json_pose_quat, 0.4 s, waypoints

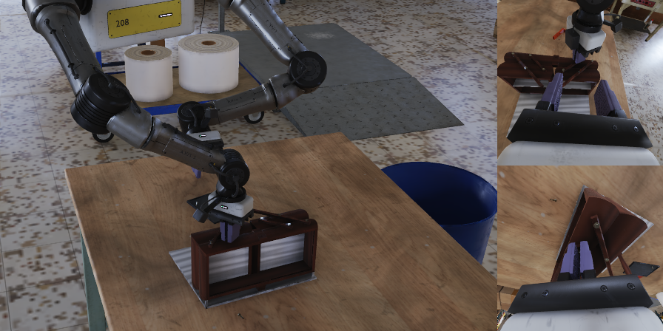R 509 -23 182, 1 0 -100, -91 -40 -1, 6. L 351 24 274, 90 -26 -36, -28 -96 0, 54. Base. Camera 1778 -905 1174, -71 52 -46, 58 81 2
{"right": {"position": [0.509, -0.023, 0.182], "rotation": [0.002, -0.838, 0.546, -0.002], "gripper": 0.006}, "left": {"position": [0.351, 0.024, 0.274], "rotation": [0.078, 0.818, -0.115, 0.559], "gripper": 0.054}, "base": [0.000, 0.000, 0.000]}

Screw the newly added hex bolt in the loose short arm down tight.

{"right": {"position": [0.508, -0.021, 0.182], "rotation": [0.004, -0.488, 0.873, 0.000], "gripper": 0.000}, "left": {"position": [0.351, 0.025, 0.274]}, "base": [0.000, 0.000, 0.001]}
